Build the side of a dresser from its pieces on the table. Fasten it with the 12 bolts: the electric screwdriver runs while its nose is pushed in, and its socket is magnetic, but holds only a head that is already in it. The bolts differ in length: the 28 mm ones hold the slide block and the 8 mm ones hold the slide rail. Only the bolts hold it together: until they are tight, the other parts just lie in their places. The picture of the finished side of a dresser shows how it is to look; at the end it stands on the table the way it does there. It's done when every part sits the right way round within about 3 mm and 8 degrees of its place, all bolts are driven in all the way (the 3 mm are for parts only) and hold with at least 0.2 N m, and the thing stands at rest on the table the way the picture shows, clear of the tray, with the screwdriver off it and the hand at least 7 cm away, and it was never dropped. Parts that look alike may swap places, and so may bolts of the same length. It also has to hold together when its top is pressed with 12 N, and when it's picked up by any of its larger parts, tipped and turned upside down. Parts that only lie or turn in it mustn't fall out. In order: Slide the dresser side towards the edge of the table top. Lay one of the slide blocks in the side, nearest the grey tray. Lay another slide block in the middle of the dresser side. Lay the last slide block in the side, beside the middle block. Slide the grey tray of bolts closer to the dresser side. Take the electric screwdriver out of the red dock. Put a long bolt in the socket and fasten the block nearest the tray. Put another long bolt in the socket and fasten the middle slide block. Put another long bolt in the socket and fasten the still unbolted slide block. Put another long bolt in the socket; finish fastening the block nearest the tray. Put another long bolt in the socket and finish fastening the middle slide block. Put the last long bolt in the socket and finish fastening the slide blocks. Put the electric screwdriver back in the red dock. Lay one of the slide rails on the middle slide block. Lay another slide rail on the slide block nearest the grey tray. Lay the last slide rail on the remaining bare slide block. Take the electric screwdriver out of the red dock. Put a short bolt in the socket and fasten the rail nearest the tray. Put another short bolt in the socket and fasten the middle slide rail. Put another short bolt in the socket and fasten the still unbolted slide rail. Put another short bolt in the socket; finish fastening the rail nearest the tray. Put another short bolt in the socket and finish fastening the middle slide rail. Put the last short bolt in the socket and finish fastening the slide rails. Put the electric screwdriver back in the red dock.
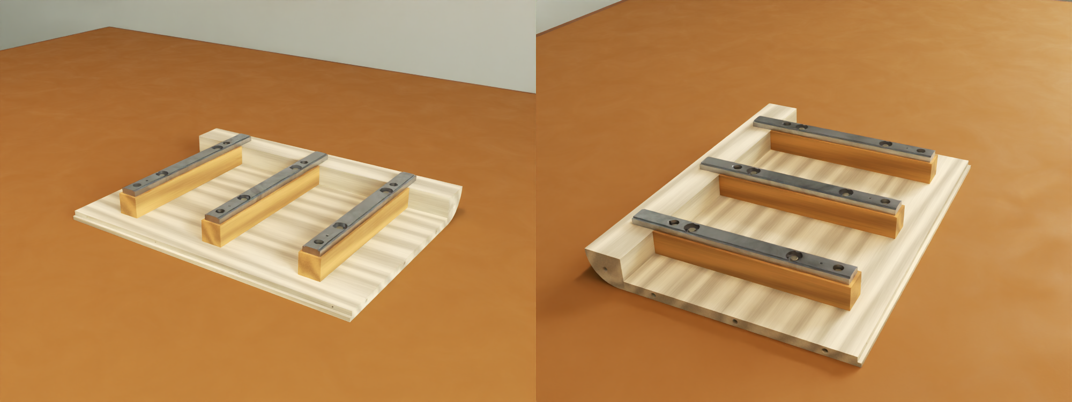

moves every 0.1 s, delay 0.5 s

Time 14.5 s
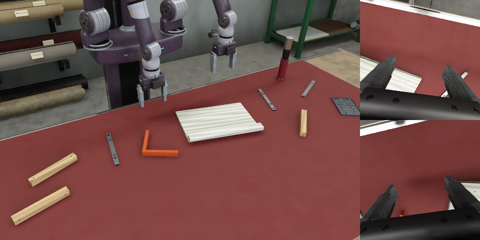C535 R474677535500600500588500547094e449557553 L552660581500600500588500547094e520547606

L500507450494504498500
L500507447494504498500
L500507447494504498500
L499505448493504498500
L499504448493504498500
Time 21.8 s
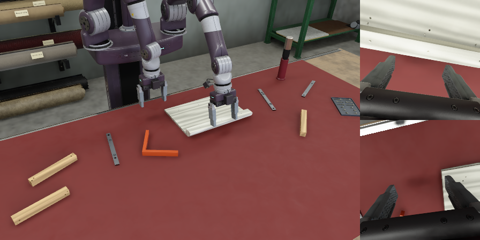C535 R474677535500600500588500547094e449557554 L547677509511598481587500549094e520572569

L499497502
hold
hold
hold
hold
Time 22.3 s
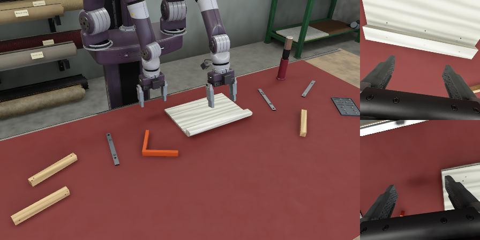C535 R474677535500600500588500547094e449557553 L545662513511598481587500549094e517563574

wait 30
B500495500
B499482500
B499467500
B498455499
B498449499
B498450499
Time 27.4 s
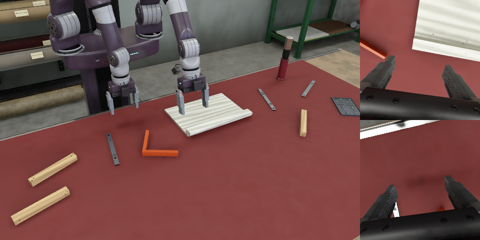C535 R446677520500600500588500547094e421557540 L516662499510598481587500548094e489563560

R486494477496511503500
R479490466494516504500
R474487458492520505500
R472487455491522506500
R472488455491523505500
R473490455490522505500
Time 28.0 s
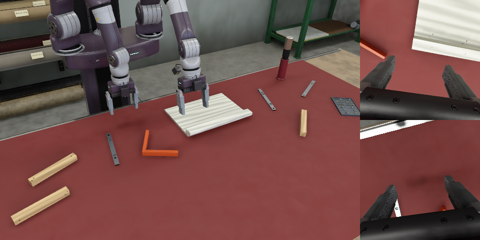C535 R443676516497600498592503539094e420557538 L517662499510598481587500548094e489563560

R474493455489522505500
R474496456488522504500
R473499456487522503500
R473503455486521503500
R473506455486521502500
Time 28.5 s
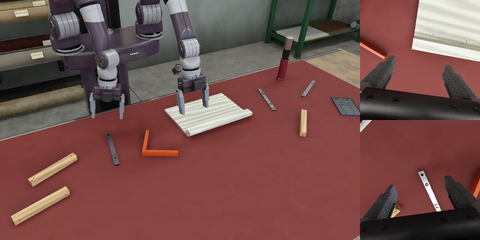C535 R430670494487599489599513503094e413556531 L516662499510598481587500548094e489563560

R474508454486520501500
R475509454486519501500
R477509457486518500500
R478508462486516500500
R483505473489512500500
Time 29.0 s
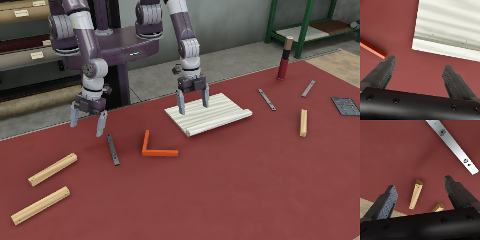C535 R415671470474594476591515461094e409564522 L516662499510598481587500548094e489563560

R490502483492508500500
R495500492
hold
R500499501499500500500
hold
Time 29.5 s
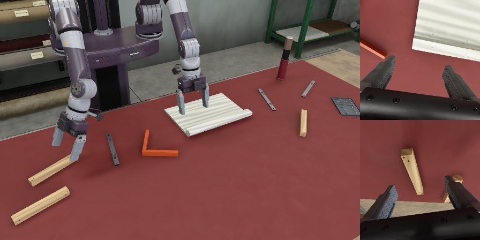C535 R402676448463587467572504431094e406577513 L516662499511598481587500548094e489563560

hold
hold
hold
hold
hold
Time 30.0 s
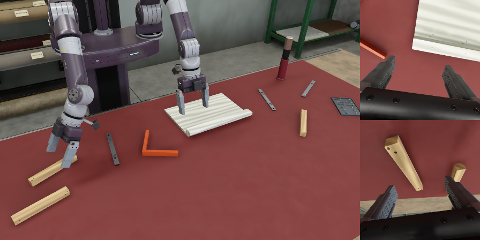C535 R400677445462585464568500427094e405579512 L516662499511598481587500548094e489563560

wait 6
R501500494500500500460
R504502481500500500460
R507503468500500500460
R508503456499500500489
R508504451
R507506454
R505508465
R503510479
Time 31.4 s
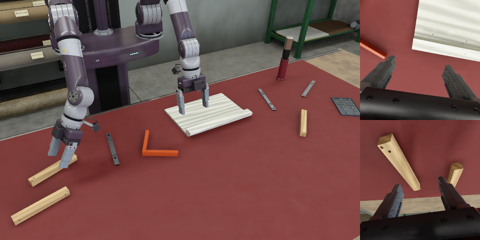C535 R402678437461585465568501427045e406584507 L516662499511598481587500548094e489563560

R502508490
R501503497
R500500500
hold
hold
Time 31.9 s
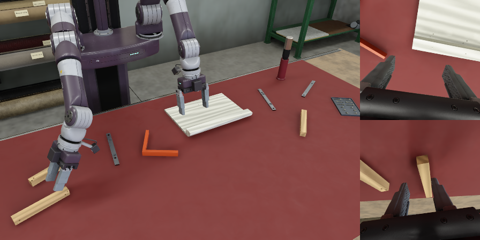C535 R405681417461585465568501427044e408603496 L516662499511598481587500548094e489562560

hold
hold
hold
hold
R500499501
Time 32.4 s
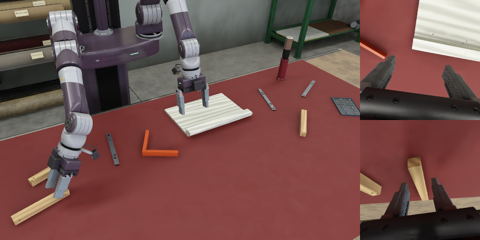C535 R405683415462585464568500427044e408605496 L516662499511598481587500548094e489562560

R499504501
R498510500
R498511500
R499508501
R500505501
R500502501
R500500501
hold
R500499502500500500460
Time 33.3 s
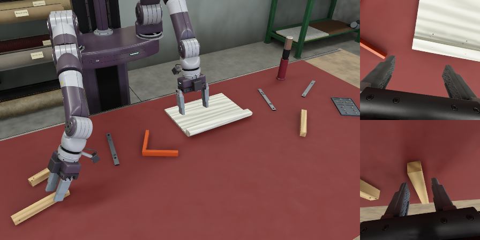C535 R405687414462585464568500427044e408609496 L516662499511598481587500548094e489562560

R500498502500500500460
R500498501500500500465
hold
hold
hold
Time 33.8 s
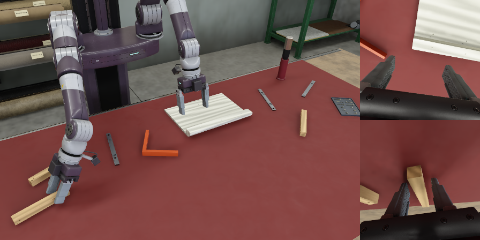C535 R405689414462585464568500427044e408611496 L516662499511598481587500548094e489562560

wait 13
R500493502e501491498
R500481502
R496472508
R487470521
R480472533e490444514
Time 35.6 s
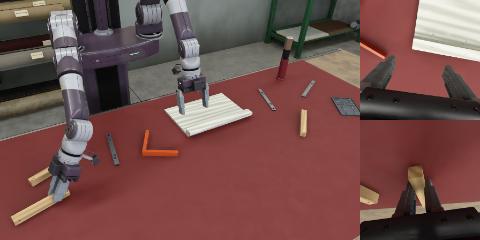C535 R405689414462585464568500427021e408611495 L516662499511598481587500548094e489562560

R476479541 Le500504501
R476485544
R478490543
R482490535
R486495526
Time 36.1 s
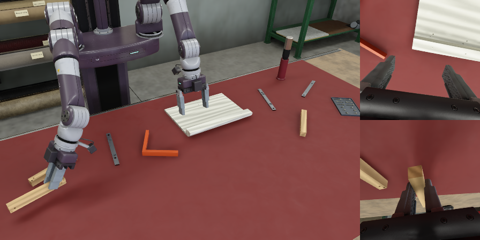C535 R400677422462585463569499427021e406589499 L516662499510598482587500548094e490561559

R491497515
R496499507
hold
hold
hold
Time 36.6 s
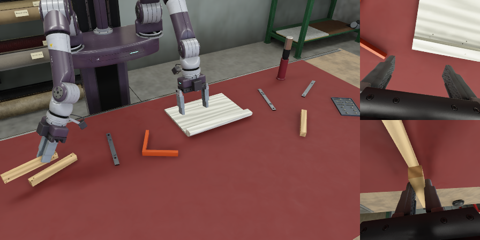C535 R390671441462585463569499427021e400573510 L516662499510598481587500548094e489563560

R500498501
R500494501 L500495501
R500488501e500490499 L500489501e500491499
R500482501 L500482501e501483498
R500477501 L500477501e501478498
R500473501e500475499 L500474502e501475499
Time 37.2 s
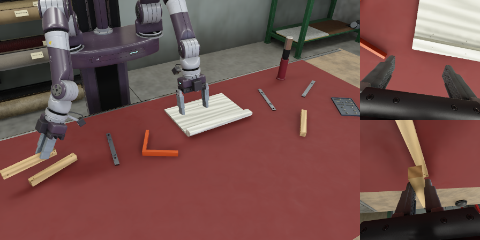C535 R389671443461585464568500427021e399572511 L516662499511598481587500548094e489563560

R500469501e500471499 L500469502e500471499
R500466501e500468499 L500466501e500468499
R500465501e500467499 L500465501e501467498
R499466501e500468499 L499467501e501468498
R499468501e500469499 L500469501e501470498
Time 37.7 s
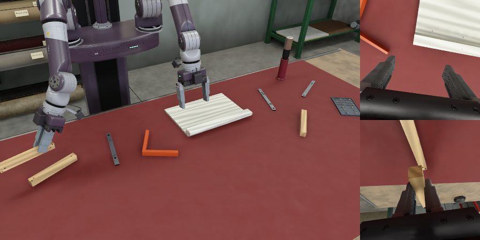C535 R389661443462585464568500427021e399562511 L516652499511598481587500548094e489553560

R500471502e500472499 L500471501e501473499
R500475501e501477499 L500475501e500477499
R500480501 L500481502
R500486501e500488499 L500487502e501488499
R500492501 L500493501
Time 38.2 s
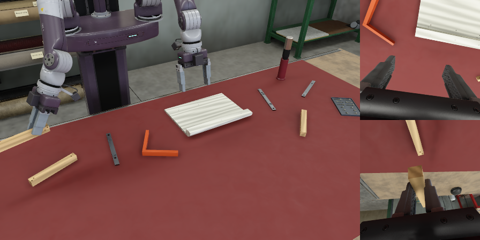C535 R389643443462585464568500427021e399544511 L516634499511598481587500548094e489535560

hold
hold
hold
hold
hold
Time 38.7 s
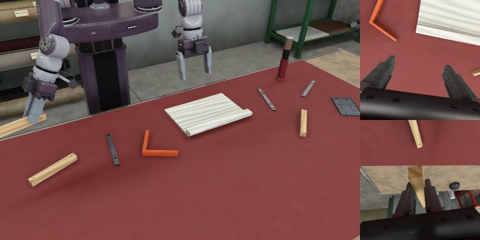C535 R389634443462585464568500427021e399535511 L516625499511598481587500549094e489526560

hold
L500499501500500500462
R508501506500504495500 L496500503499502502500
R520503514500510488500 L492502505498505504500
R532505522501515482500 L488505508497508506500
R542506527503520477500 L484507511496510509500
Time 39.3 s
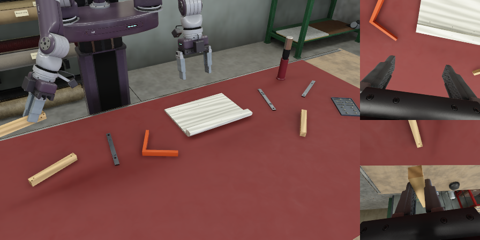C535 R389634443462585464568500427021e399536511 L516625499511598481587500548094e489526560

R545506528504523475500 L482508512494512510500
R545506527506523476500 L482507512493512510500
R544506528508524477500 L481506511493513510500
R543506530509524477500 L480506511492513510500
R543505530510524478500 L480506511491512510500
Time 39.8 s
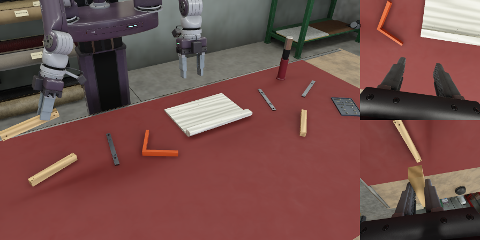C535 R402637450476593472549486414021e402533513 L511628501499597477592510538056e490525562

R543504530513524479500 L480507512491512510500
R544503529515524480500 L481507512491512510500
R544503528516524480500 L481506512490512509500
R544502528517524481500 L481506512489511509500
R543501529519524483500 L481506512490510508500
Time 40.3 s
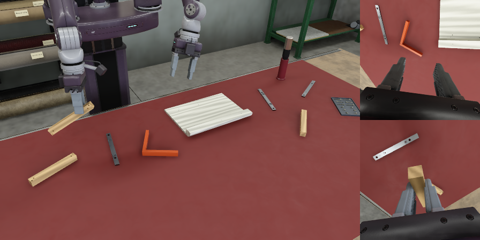C535 R426640465508599488499488401021e405531514 L501632507475591467594530514056e493528567

R543501530521523484500 L484505511491509507500
R544500531522521484500 L486504509492507506500
R542500528522520486500 L490503507493505505500
R539501525522518488500 L493502505495504503500
R531500520518514490500 L495501503
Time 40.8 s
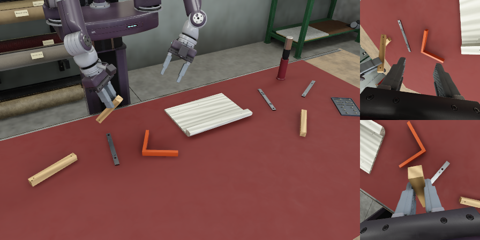C535 R450642480540592507457525413021e409535515 L491636513453578459588546487056e496534571

R521498514513510492500 L497500502499501501500
R511498509508505495500
hold
hold
R499499501
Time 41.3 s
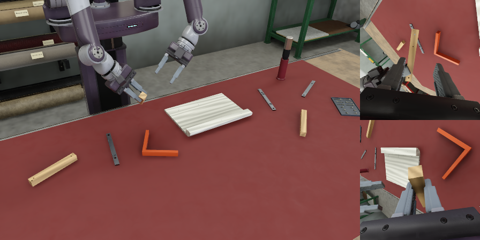C535 R473643494565573521443566451021e415543514 L486638516444570455583550474056e497539572

hold
hold
hold
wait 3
L498500499500500500486
L493505492
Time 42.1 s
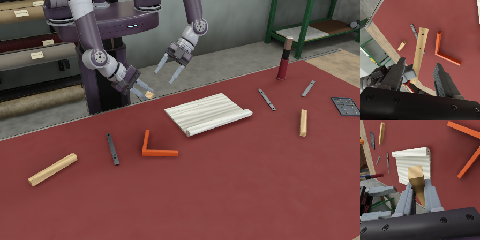C535 R475643495568570523443570456021e416544514 L486638516443569455582550474056e498539572

L487510484
L483513479501500499500
L482514479
L484514484
L487512488
L489511492
L491509494
L495505497
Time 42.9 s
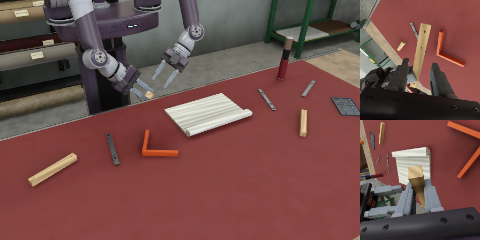C535 R475643495568570523443569456021e416544514 L480643509443570457582550474042e494544565

L498501499
hold
hold
L500499501500500500460
L500499501500500500460
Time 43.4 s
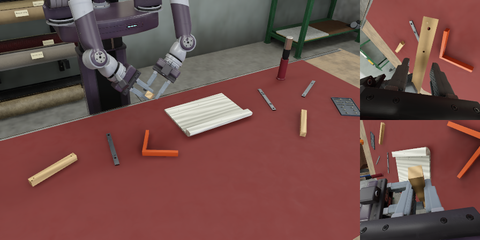C535 R475643495568570523443569456021e416544514 L474649503444570456583550474042e492550561

L500499501500500500473
hold
hold
hold
hold
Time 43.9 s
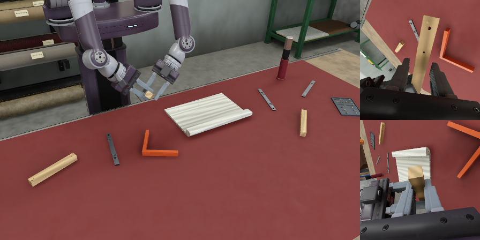C535 R475643495568570523443570456021e416544514 L474649503444570456583550474020e492550561

hold
hold
hold
R499499501500500500527
hold
hold
L499499501
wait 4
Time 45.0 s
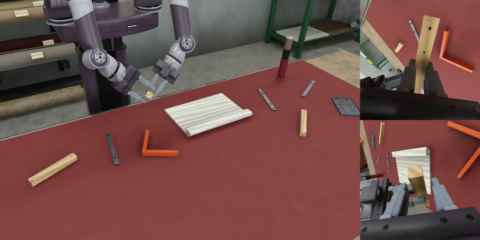C535 R475643495568570523443570456048e416544514 L474649503444570456583550474020e492550561

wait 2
R499498501 L500500501
R491490498 L505505503
R482482494498499500500 L513510505
R473484492490490500500 L522513511503498498500
R468492491482480501500 L529513517507496497500
R469500493477473502500 L532512520510494496500
R473507494475469502500 L533512523511494495500
R476510495475467502500 L535513523511493494500
R477510495476466502500 L536514522511493494500
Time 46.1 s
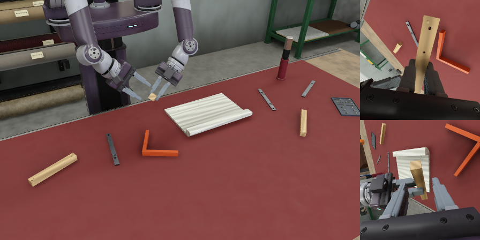C535 R466638492566572522448564443048e411539514 L481654506445572458584550477020e495553561

R476510495477465502500 L535512523511493494500
R475510496479465503500 L535510523511493493500
R476511496480464503500e497505502 L535509523511492493500
R477512496482463503500 L535509522511492493500
R476511496484462503500 L536509522510492493500
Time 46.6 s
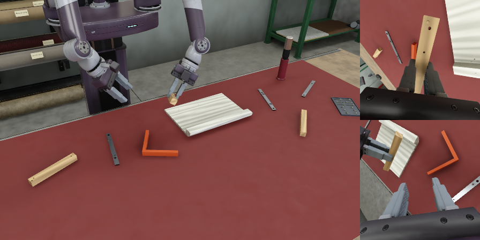C535 R453641489552583521488531406048e407537515 L498661516455583466589546495020e504553564

R475510495485462504500 L536509522510492493500
R475512495486461504500 L535510522510492493500
R475512496488461504500 L535509521509492492500
R475511496489461504500 L536508522509491492500
R475511497491460505500 L535507523509491492500
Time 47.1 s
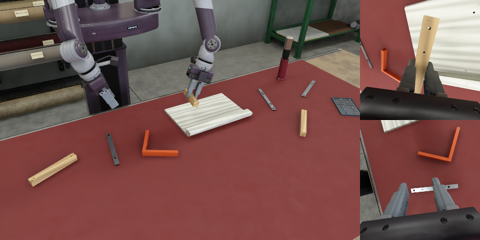C535 R441647487534592519552498414048e405539515 L518667528470593477593534515020e512553567

R475510497493459505500 L536509523508492491500
R475509495494460505500 L536511521508492491500
R475509495496462505500 L532509518507492492500
R477509495497464505500 L526506515506493493500
R482507496498471505500 L519503512504495494500
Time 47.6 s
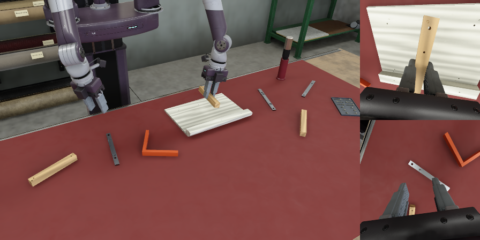C535 R426655484512598516598491480048e404542514 L539673541486599491592516536020e519556569

R487504497499480504500 L513502509503497496500
R493502499500489502500 L506500505
L502499502501499499500
hold
hold
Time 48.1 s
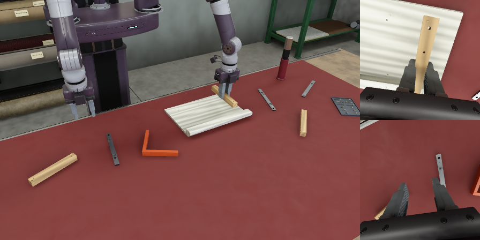C535 R416659481497599513592498539048e404545512 L553677548498600500588502547020e525560571

hold
hold
hold
hold
hold
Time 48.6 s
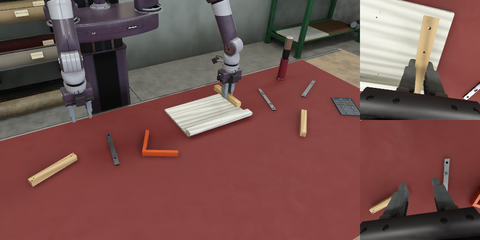C535 R414660481494599512588500547048e404546512 L555677550499600501588500548020e525561571

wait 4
L499505500
L499512500499501499500
L498517500
L499518500
L500515500
L500510500
L499505500
hold
hold
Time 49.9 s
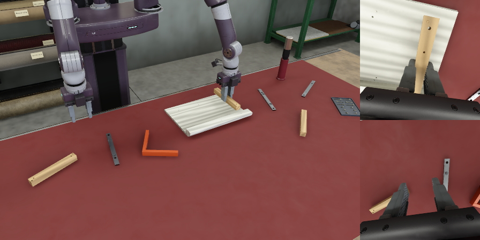C535 R414660481494599512588500547048e404546512 L555684549500600501588500548020e526567570

hold
hold
L500500501
L500502501
L499502500
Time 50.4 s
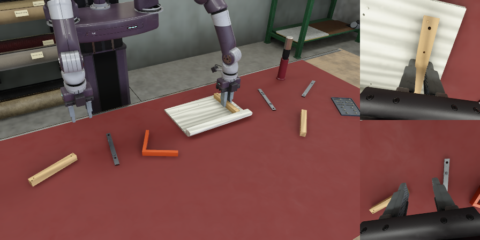C535 R414660481494599512588500547048e404546512 L555687549500600501588500548020e526570570

L499502500
hold
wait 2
L500501501
hold
hold
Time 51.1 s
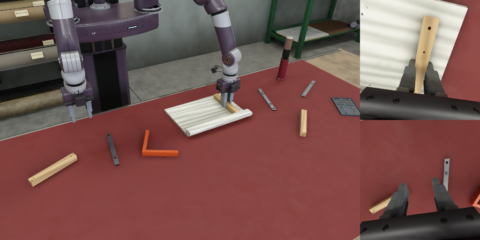C535 R414660481494599512588500547048e404546512 L555688549500600501588500548020e526571570

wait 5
L499501500
L499500500500500499520
hold
L500499500
hold
hold
L499493501
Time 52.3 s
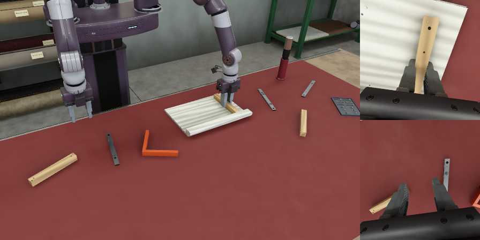C535 R414660481494599512588500547048e404546512 L555688549500600501588499548021e526572570

L499483501499500500516
L496475506498500499500
L492470515495500497500
L490472519493500496500
L488477520492500497500
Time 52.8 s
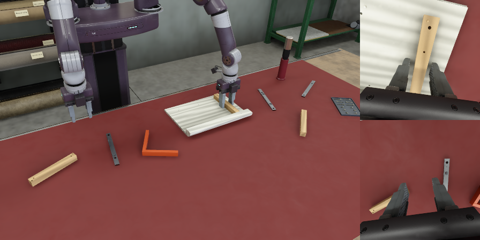C535 R414660481494599512588500547048e404546512 L556688549500600501588499548040e526571570

L489483517494500498500
L492488513496500498500
L495493508497500499500
hold
L499499501500500500500
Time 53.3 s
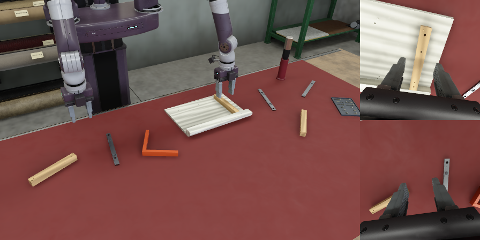C535 R414660481494599513588500547048e404546512 L552675555505600492588499548056e523554577

L499500501
hold
hold
hold
hold
